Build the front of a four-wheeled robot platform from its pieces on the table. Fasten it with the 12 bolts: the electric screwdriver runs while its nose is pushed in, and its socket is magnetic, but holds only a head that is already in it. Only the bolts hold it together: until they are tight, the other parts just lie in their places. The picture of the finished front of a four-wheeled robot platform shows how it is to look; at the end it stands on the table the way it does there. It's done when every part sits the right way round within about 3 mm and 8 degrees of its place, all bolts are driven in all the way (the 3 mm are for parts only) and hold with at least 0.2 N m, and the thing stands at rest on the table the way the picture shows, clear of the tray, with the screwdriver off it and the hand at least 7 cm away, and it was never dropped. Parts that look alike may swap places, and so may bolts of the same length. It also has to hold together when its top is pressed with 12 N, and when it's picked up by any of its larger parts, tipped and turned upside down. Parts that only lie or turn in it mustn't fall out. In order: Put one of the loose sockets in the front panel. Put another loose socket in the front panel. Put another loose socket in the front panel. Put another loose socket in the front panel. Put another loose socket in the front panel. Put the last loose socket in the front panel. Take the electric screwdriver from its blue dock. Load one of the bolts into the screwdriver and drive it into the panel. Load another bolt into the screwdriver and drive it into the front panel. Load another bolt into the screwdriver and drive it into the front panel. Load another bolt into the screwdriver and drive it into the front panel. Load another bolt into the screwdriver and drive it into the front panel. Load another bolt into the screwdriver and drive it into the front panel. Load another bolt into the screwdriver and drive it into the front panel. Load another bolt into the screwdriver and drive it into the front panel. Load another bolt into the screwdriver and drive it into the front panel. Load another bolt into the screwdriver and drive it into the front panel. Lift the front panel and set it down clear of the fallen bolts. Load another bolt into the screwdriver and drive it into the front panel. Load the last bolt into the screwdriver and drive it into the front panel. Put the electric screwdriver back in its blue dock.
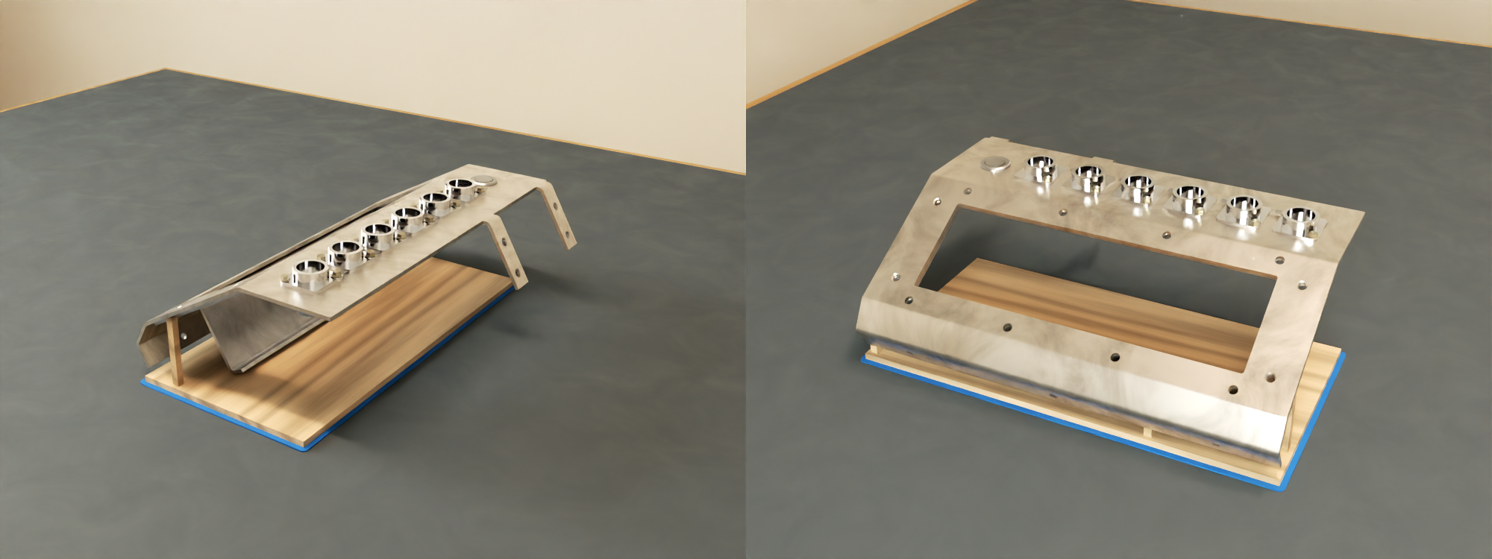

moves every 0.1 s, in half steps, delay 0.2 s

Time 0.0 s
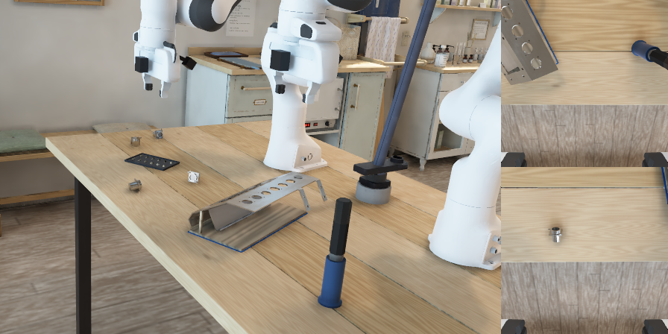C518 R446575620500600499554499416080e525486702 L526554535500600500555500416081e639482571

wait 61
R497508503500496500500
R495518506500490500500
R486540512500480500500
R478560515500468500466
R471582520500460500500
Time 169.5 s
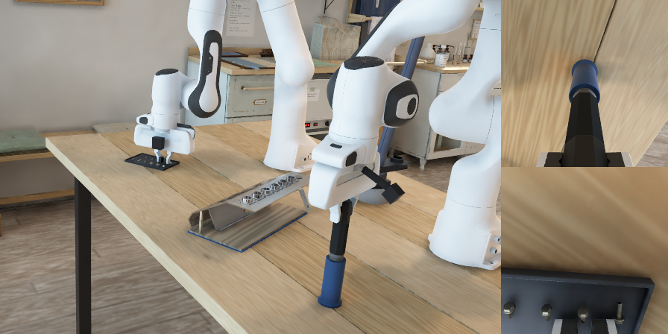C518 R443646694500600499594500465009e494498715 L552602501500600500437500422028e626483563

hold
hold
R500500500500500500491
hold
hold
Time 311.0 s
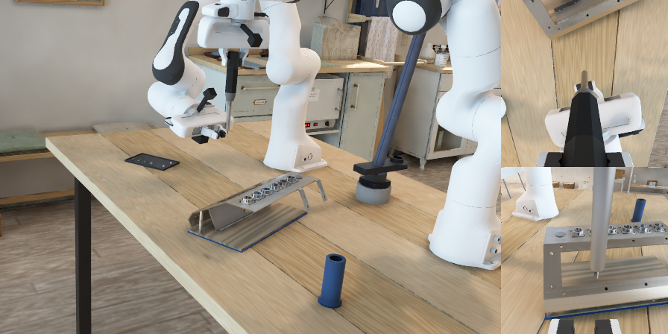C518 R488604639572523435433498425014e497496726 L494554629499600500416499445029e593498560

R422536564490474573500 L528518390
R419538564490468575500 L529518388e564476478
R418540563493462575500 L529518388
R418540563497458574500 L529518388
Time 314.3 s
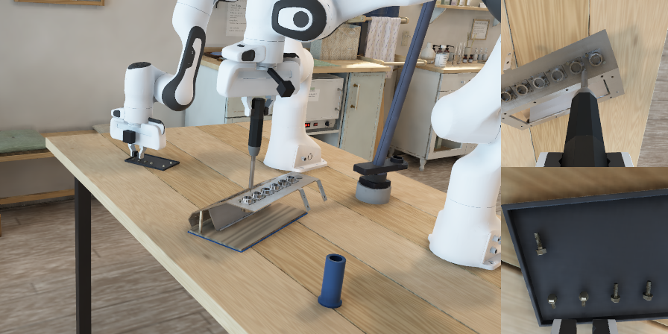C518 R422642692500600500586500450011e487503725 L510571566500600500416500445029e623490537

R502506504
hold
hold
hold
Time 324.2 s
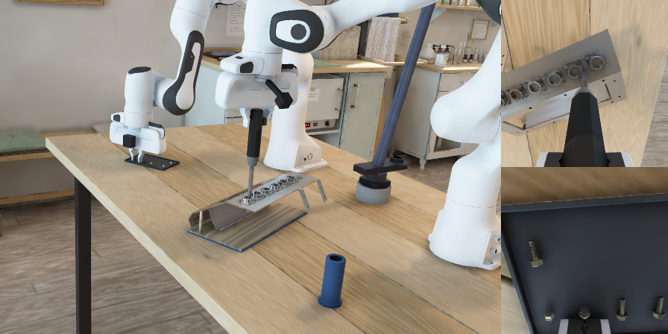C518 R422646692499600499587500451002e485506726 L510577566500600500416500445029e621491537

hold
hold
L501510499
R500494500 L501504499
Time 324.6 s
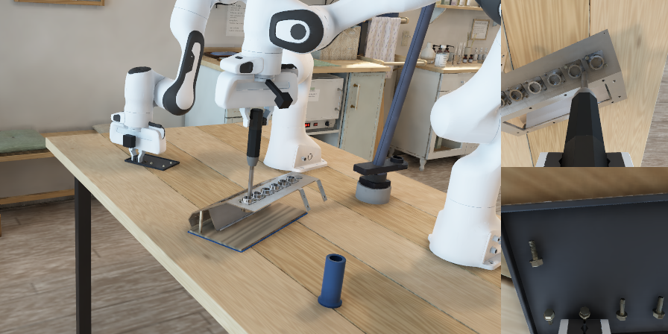C518 R422646692499600499587500451002e485506726 L510577566500600500416500445029e621491537

R500482500 L501494501
R507460493498506496500 L501480501
R518438484494516492500 L500466503
R538434464486532479500 L495454517
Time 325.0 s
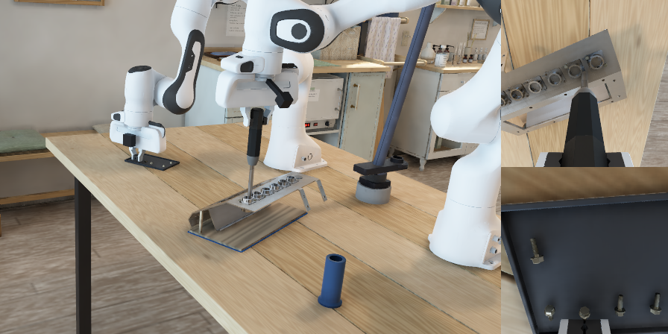C518 R422643692500600499587500451002e488503726 L510576566499600500416500445029e622490537

R562448448479552464500 L489454541
R578460436477562454500 L484462564
R581460433479564448500 L482466579
R582460432484562444500e519488509 L479470584
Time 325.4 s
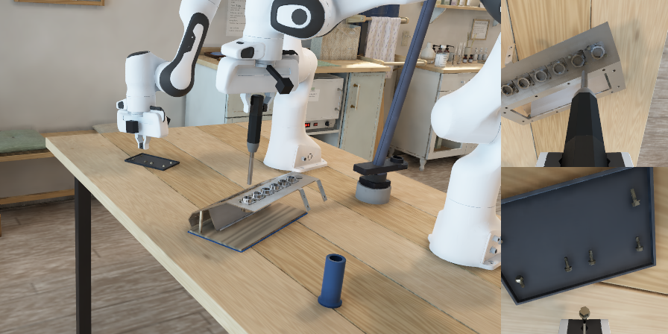C518 R430632686512599489572483433002e495497727 L509569570499600501416500445029e622490538

R586460433488560440500 L478472586
R586458433490556434500 L477474587
R581456433493552431500 L475474586
R578456433497548429500 L477472587e459510527
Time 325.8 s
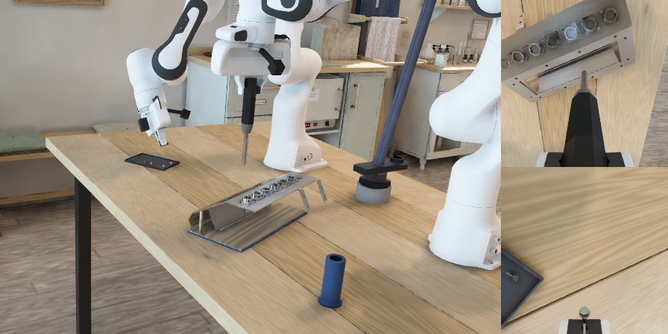C518 R448624672538586466522456413002e500494728 L505562587500600500416500445029e616488547

R578460430503542426500 L478472586
R579462432505538423500 L478472586
R578462436505534421500e470522518 L478472586
R575462436507528425500 L478470586
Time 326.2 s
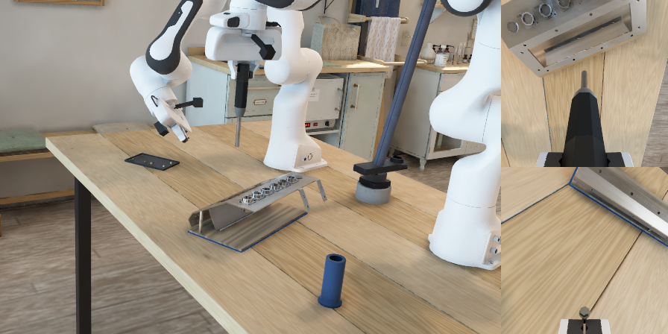C518 R465615658559561447467458415002e501494728 L500557605500600500417500445029e608490554

R572464436507520430500 L479470584
R570470436506510449500 L482476579
R561480445502506472500 L484482570
R551488457500502489500 L491496549
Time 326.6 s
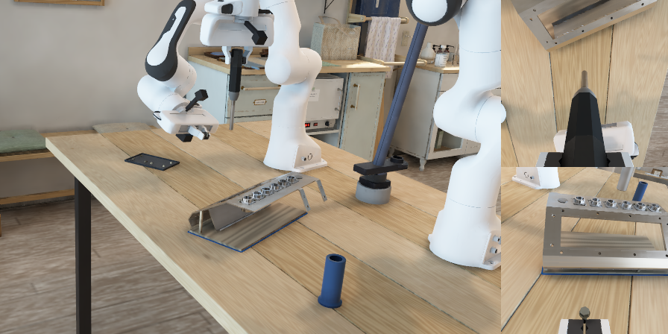C518 R482607642572526435434494425002e495498729 L495550626500600500417500445029e595496560

R534494472e504496493 L497510524
R519496485 L499514504
R508498494 L501508499
hold
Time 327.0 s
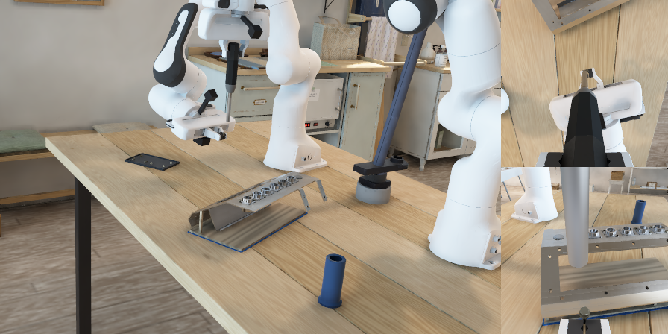C518 R492605634573521434433500426002e495497727 L493551634499600500416499445029e591499563

hold
hold
hold
Le509492514
Le520484529
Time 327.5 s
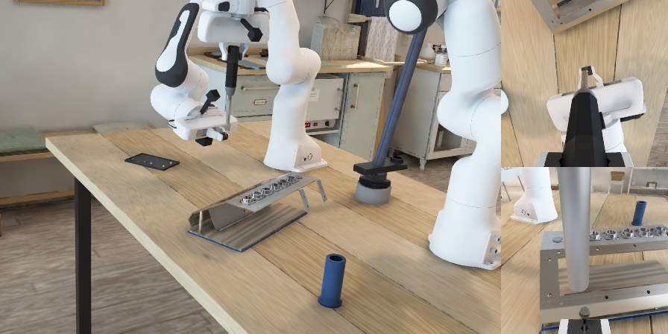C518 R492604634573521434433500426002e495497726 L493551634499600500416500445029e591499563

Le524482536
Le523484534
Le521486533
Le520488532
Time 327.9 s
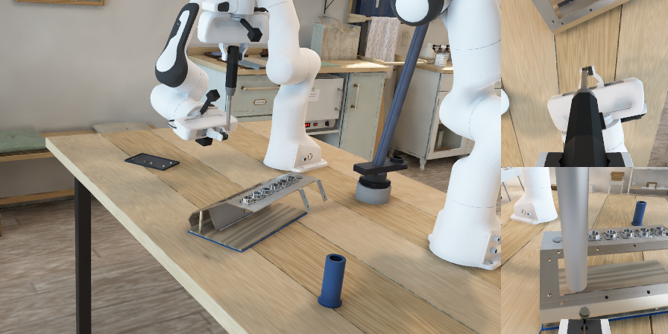C518 R492604634573520434433500426002e495497726 L493551634500600501416500445029e595496569

Le517490529
Le515492528
Le515494525
Le514496524
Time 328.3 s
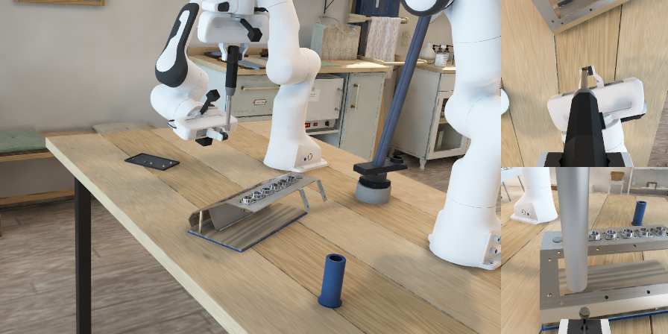C518 R492604634573521434433500426002e495497726 L493551634500600501416500445029e598494574

hold
hold
L499498499
hold
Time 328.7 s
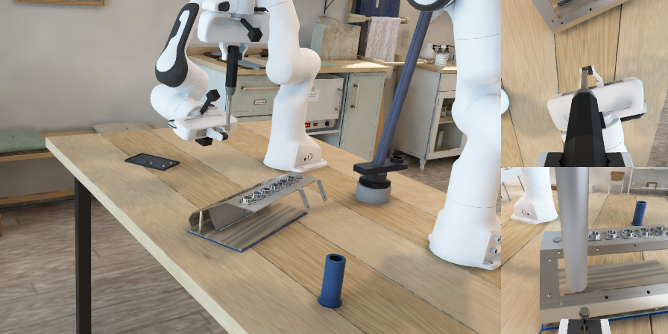C518 R492604634573521434433500426002e495497726 L493551634499600501416500445029e600493578

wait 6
L500500500
L500506500
L500514497
L498522496
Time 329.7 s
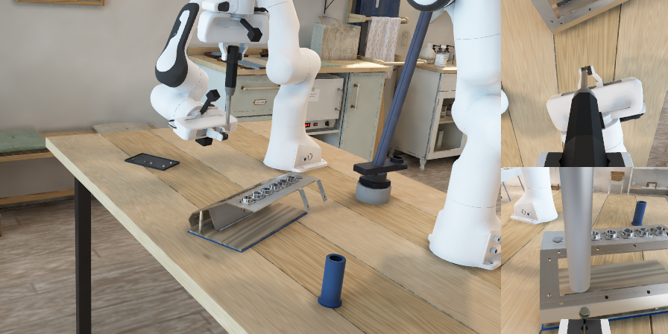C518 R492604634573521434433500426002e495497726 L493551634499600501416500445029e600493578

L497524497
L500518500
L499510501
L500504500
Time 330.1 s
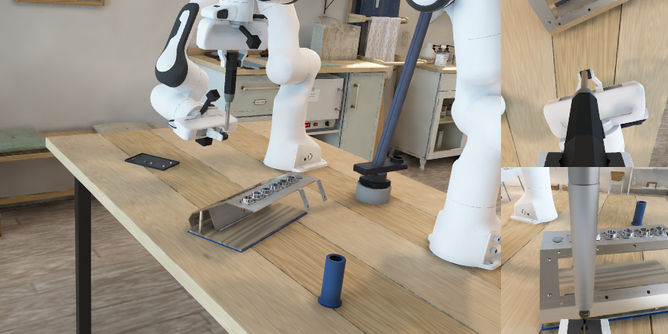C518 R492604634573521434433500426002e495497726 L493556633499600500416500445029e600493578

L500504500
hold
hold
hold
hold
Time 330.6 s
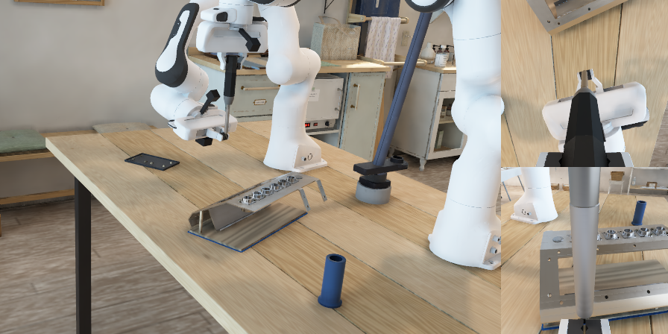C518 R492605634573521434433500426002e495497726 L493557634499600501416500445029e599494578

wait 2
L500500500500502500500
L499500499500522500500
L499500499500546500500
L499500499500566500500
L500500500499576501500e501500501
L500498500500578500500
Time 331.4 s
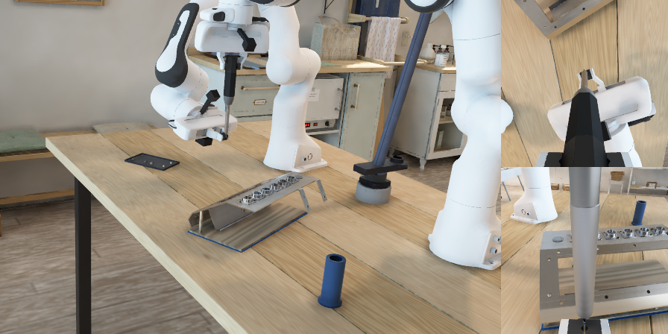C518 R492605634573521434433500426000e495497726 L493557633500600501408500460029e599494578

L500498500500482500500
hold
hold
L500498500500504500500
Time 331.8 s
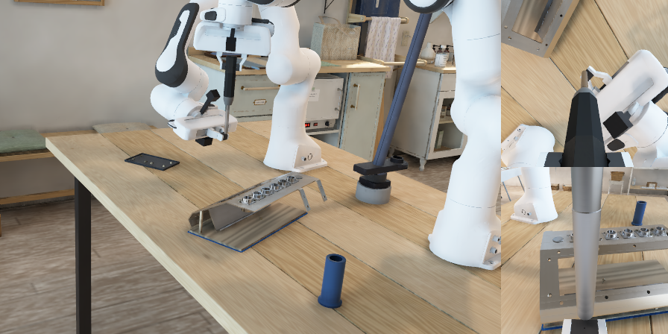C518 R492604634573521434433500426000e495497726 L492558633500600501400500491029e599494578

L500498500
hold
R500500500500500500514
R500500500500500500510
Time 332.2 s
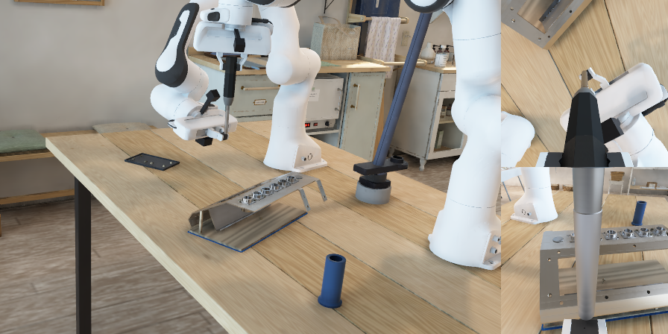C518 R492604634573521434433500426000e495497726 L492558633500600501402500481029e599494578

hold
hold
hold
hold
hold
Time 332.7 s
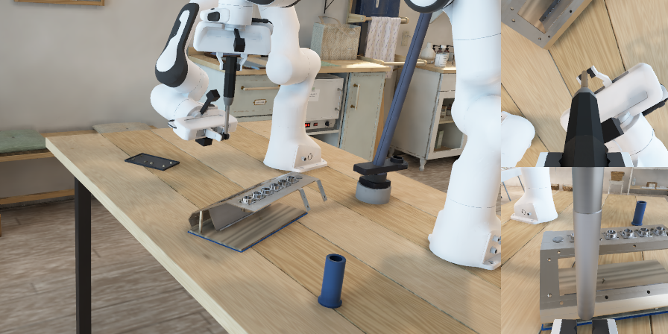C518 R492604634573521434433500426010e495497726 L492558633500600501402500481029e599494578

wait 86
R493500507 L501490501
R481500518 L501478501
R462500533495498509500 L502468504
R445502548487494520500 L502468504501500499500
R447508549475488539500 L500478503
R459516538463480561500 L500490500
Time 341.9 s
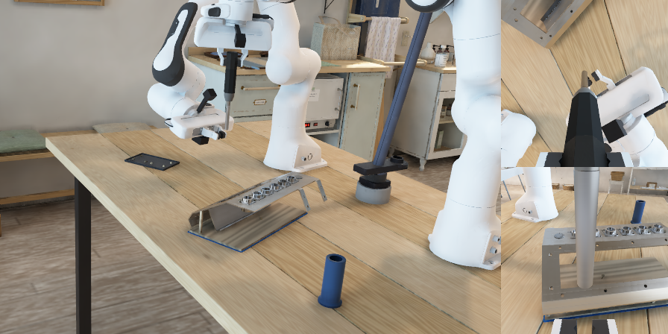C518 R488604637572521434433497425010e495497728 L493554634499600501402500481029e600493578

R470520530455474573500e513492512
R470520530453468574500 L500498500
R469520531456466571500
R467518530458462573500
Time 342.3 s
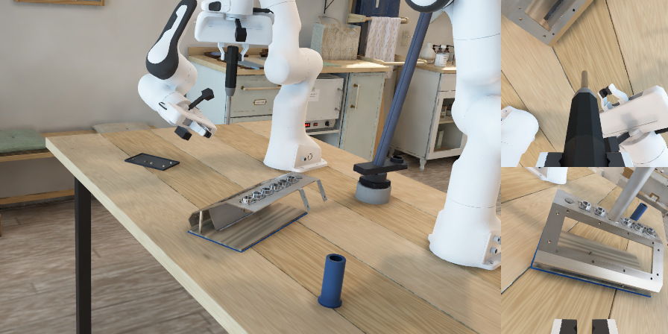C518 R478608647569535437459448425010e498496732 L493552634500600501402501481029e599493578

R469520531459458571500e513494509
R472520531460456570500
R470520532463452567500
R469520534466448567500
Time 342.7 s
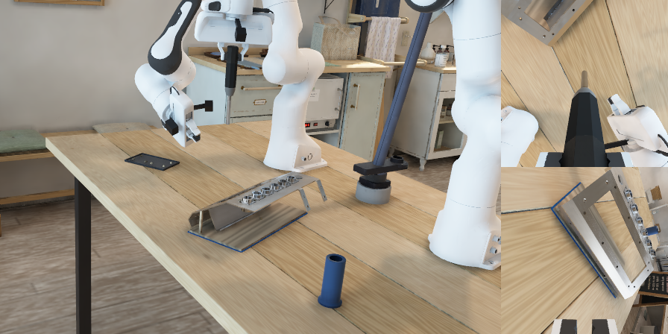C518 R472611653565550443509420440010e500495733 L493551634500600501402501481029e599494578

R467518532466446564500e506500517
R469518531467442562500
R469518531470440559500
R470520532473436559500
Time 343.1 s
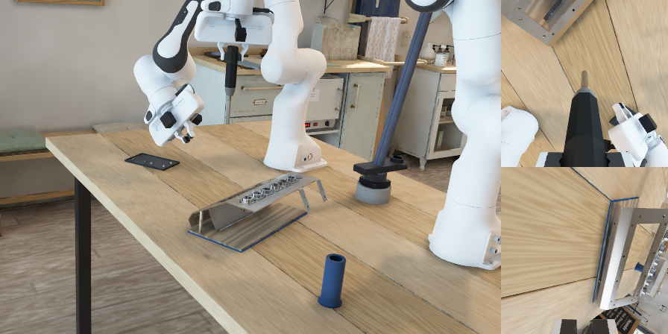C518 R464616661555567451570430483010e501495737 L493551634500600501402501481029e599493578

R469520534474434558500
R467518532477430555500
R469516534479428552500
R473518532482426549500
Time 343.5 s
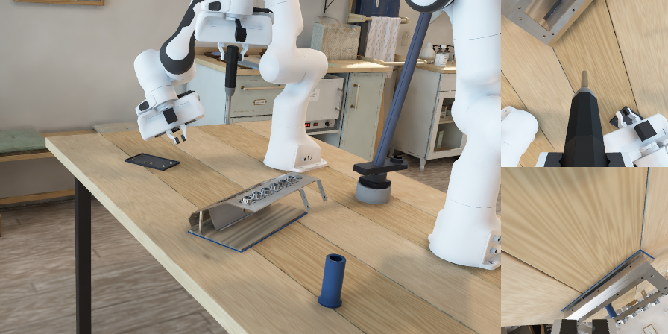C518 R458620668544580460588469535010e502496741 L493551634500600501402501481029e599493578

R472520534485424546500
R472518534486422544500
R472518534490422543500
R472518534492420541500
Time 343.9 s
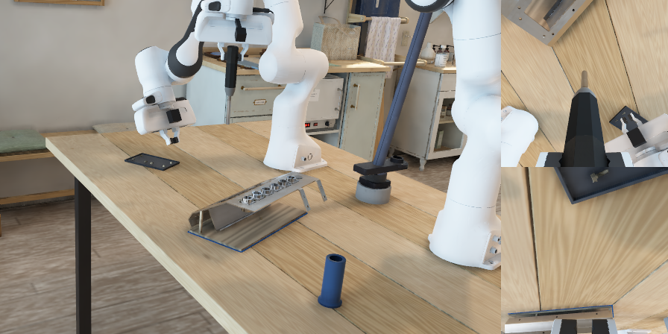C518 R452623674535588469565501576010e501497744 L493551634500600501402501481029e599493578

R472516534494418538500
R472516537497416535500
R472516534503416532500
R470516532505416530500
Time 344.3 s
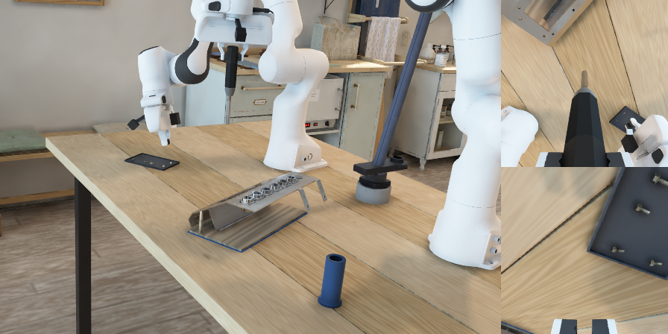C518 R446627681522596480506519598010e501499747 L493551634500600501402501481029e599493578

R470514532507414528500
R473516535508414524500
R480530528509430519500
R484546520508452512500
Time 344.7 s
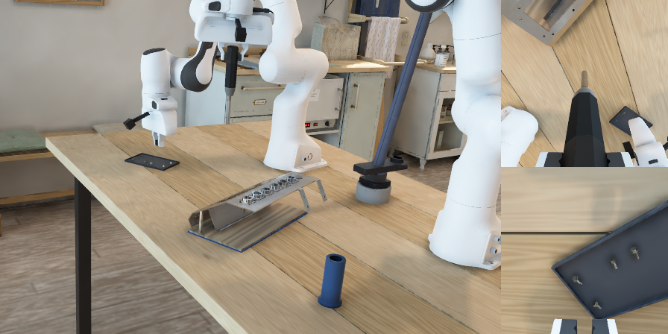C518 R439630688508599492442511581010e499500748 L493551634500600501402501481029e599493578

R492550512506476505500
R496542504
R500526500
R501510501500502500500
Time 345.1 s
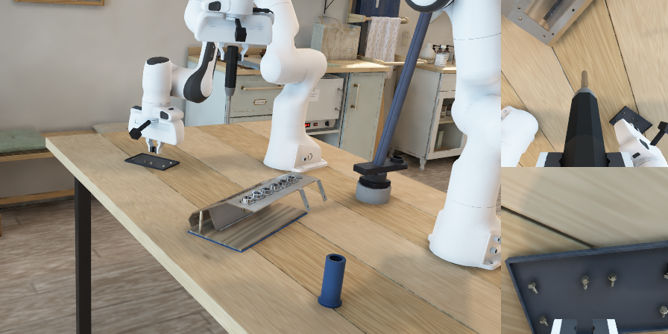C518 R436639693500600499415500552010e493505748 L493551634500600501402500481029e600493578

hold
hold
hold
hold
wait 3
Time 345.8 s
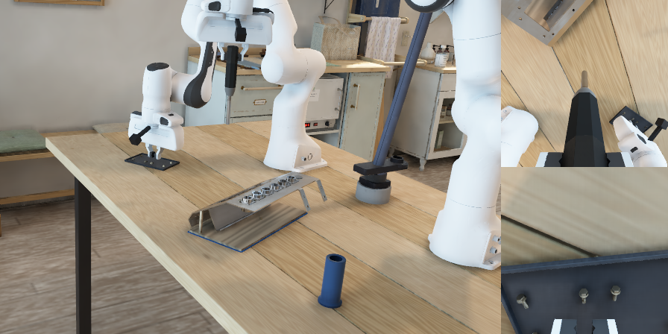C518 R436642693500600499415500553010e491507748 L493551634500600501402501481029e599494578

R499502499
R499506499
R499510499
R497510497
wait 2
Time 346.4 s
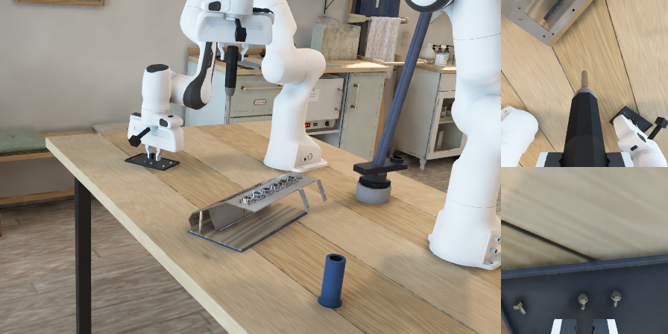C518 R436643693500600499415500553010e490508748 L493551634500600501402501481029e599493578

hold
R500502500
hold
hold
hold
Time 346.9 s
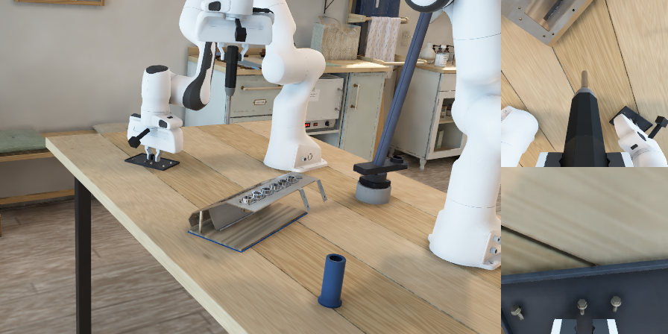C518 R435644692500600499415500553010e489508748 L493551634500600501402501481029e599493578

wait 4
R501500499
R501502499500498500500
R501504499
R501504501
R500504500
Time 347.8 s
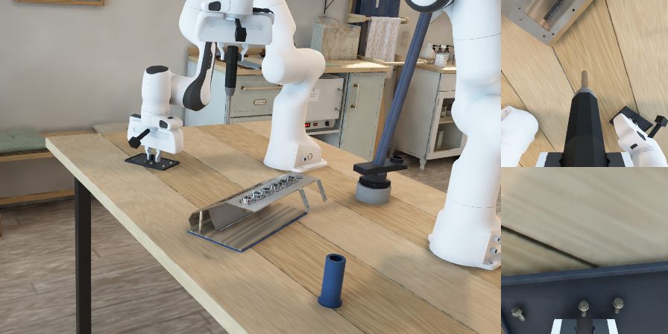C518 R436644692500600500415500552010e489509748 L493551634500600501402501481029e599494578

R500504500
hold
R500502500
R500502500
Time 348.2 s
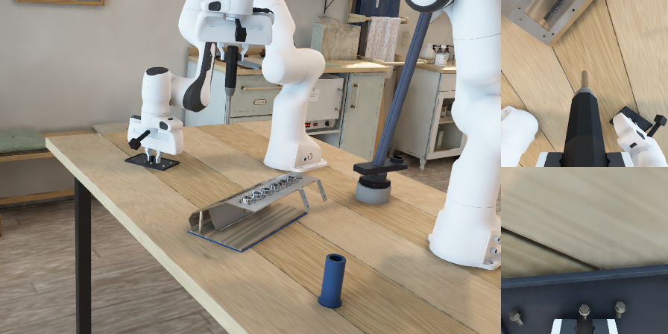C518 R436645692500600499415500552010e488509748 L493551634500600501402501481029e599493578

R500502500
hold
hold
R500502500
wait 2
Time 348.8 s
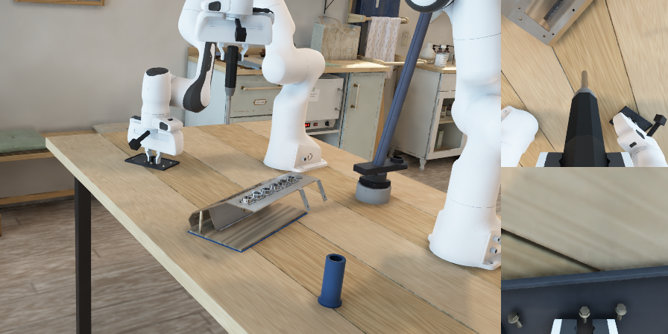C518 R436646692500600499415500552010e488510748 L493551634500600501402501481029e599494578

R499500499
hold
hold
hold
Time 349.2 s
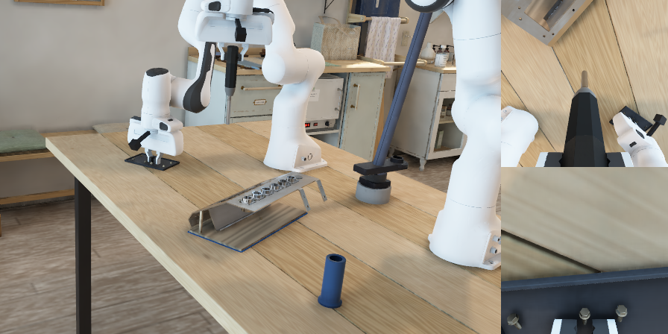C518 R436646692500600499415500552010e488510748 L493551634500600501402501481029e599494578

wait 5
R500500500500500500490
hold
hold
hold
hold
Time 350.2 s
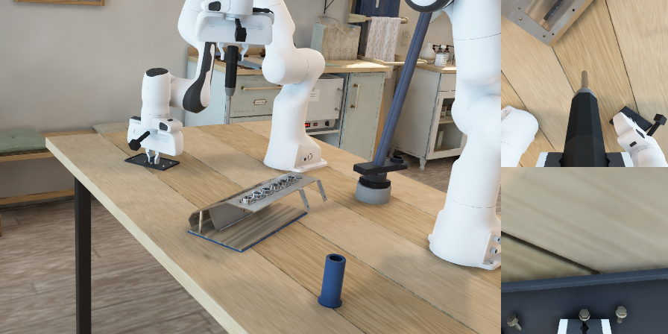C518 R436646692500600499415500552002e488510748 L493551634500600501402501481029e599494578

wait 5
R500498500
R500486500
R501470499500502500500e520482505
R507452493496518496500
R515444487493540490500
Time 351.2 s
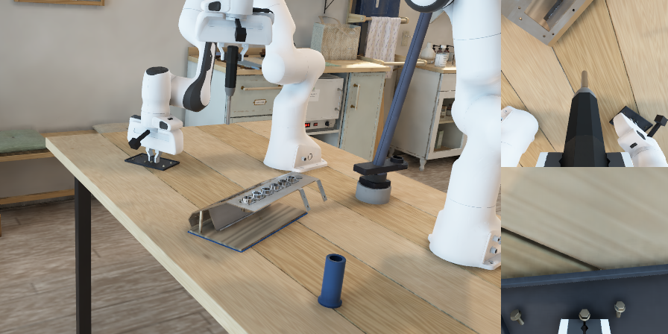C518 R436644692500600500415500552002e488509748 L493551634500600501402501481029e599494578

R520454475491564483500
R526472469491580478500
R528482466492586473500
R530482465495586470500
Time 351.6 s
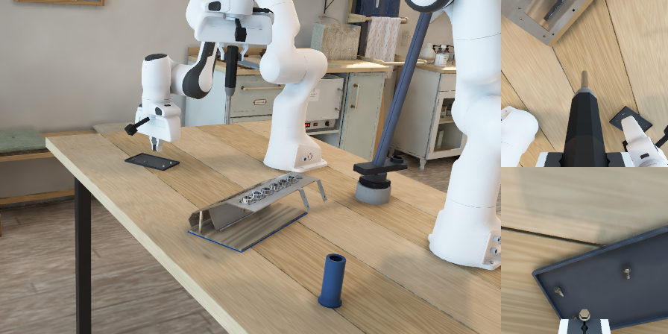C518 R440634687509599491446512583002e496502748 L493551634500600501402501481029e599494578

R531482466499586469500
R531480466501584466500
R531480469504582463500
R528480469506582462500
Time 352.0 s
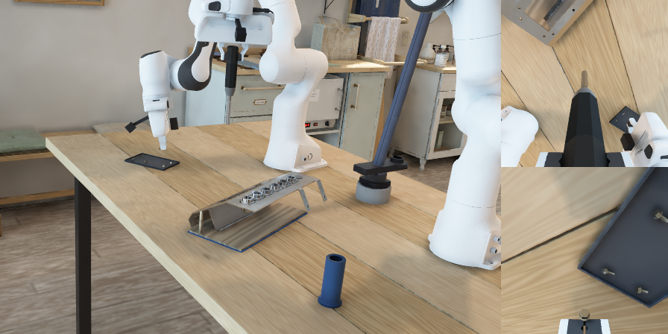C518 R445630681520596481503519598002e498501747 L493551634500600501402501481029e599494578

R530478468508580459500
R531478466511578456500
R533478468515576451500
R530480468516574450500
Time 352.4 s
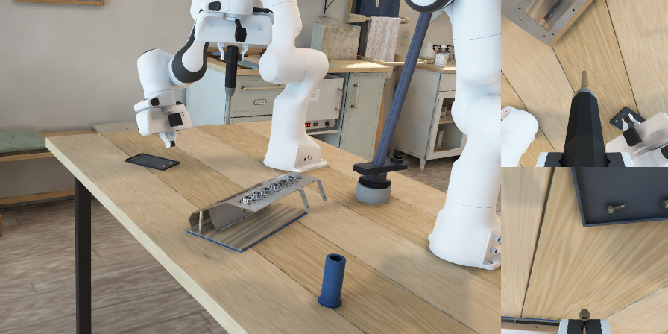C518 R453625673534588468569500573002e500498745 L493551634500600501402501481029e599494578

R528480466519572450500
R530480468522570447500
R531480469525568444500
R531480472526566442500
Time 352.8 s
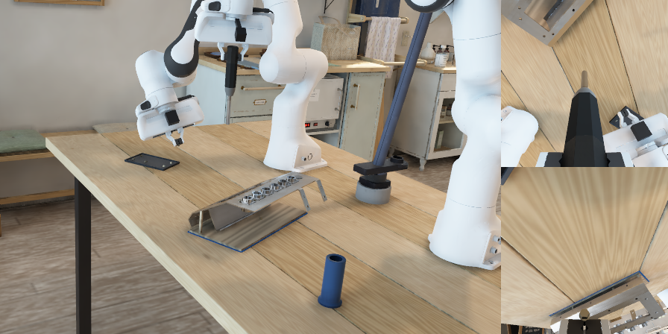C518 R458621667545580459589466531002e501497742 L493551634500600501402501481029e599494578

R530482470530562441500
R531482469531558439500
R533480468534556436500
R531478469536554435500
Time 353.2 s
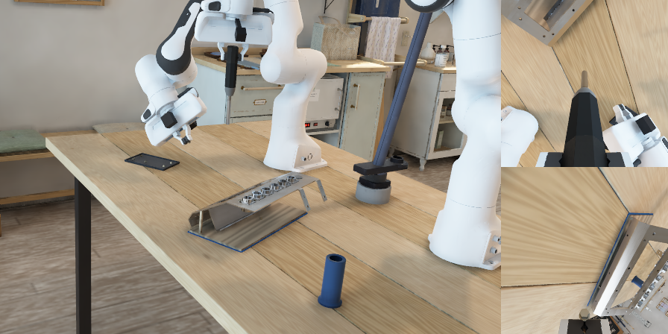C518 R465617661555567450568429479002e501495737 L493551634500600501402501481029e599494578

R528478469537550433500
R530480470538546432500e488506495
R531480469540542430500
R531482469541540429500
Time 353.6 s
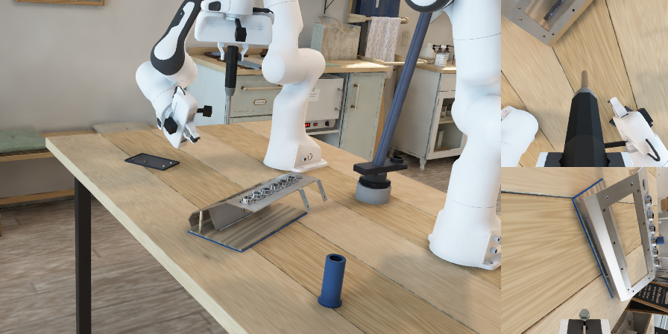C518 R472613654563553443512421440002e500495733 L493551634500600501402501481029e599494578

R531480469542536427500
R533480470542532427500
R534480469545528427500e484510496
R537480466542524430500
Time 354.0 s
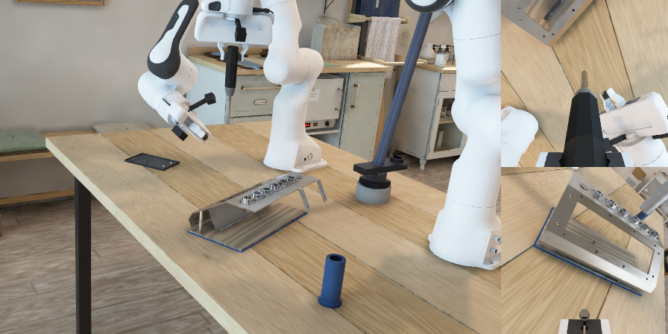C518 R480608647570534437451458423002e497496730 L493551634500600501402501481029e599494578

R546482458529516451500
R555486452516508474500
R546490458
R529494472500500497500
